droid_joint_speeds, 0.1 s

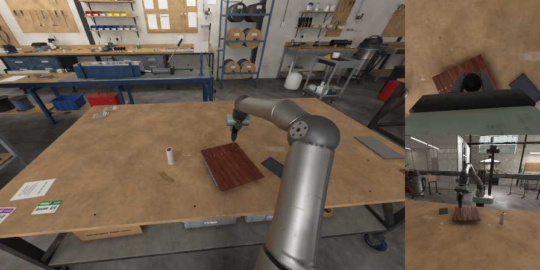R joints 36 43 44 77 -39 49 21, 724 -110 960, 42 -6 -90, -11 -99 1, 33. Torso joints 429. Base. Camera 19 142 1456, 80 -7 -60, -9 -100 0

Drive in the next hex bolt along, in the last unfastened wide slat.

[0.00, 0.00, 0.00, 0.00, 0.00, 0.00, 0.00, 0.99, 0.000, 0.000, 0.000, 0.00]
